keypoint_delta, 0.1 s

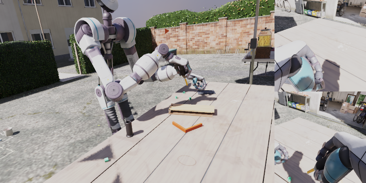R 315 326 1338, 20 93 32, 89 -4 -45, 25, tips 22 36 153, 33 80 153, 8 82 153. L 500 524 1484, 10 84 -53, -98 -2 -22, 0, tips 25 -50 133, 28 -65 134, 9 -56 79. Base. Camera 1352, -3 31 95, 99 11 0

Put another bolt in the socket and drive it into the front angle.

R500499500513499494486500507t502526491i498488496m500485494 L485500497479483477489484473t501497498i500503499m500500500 B500500500
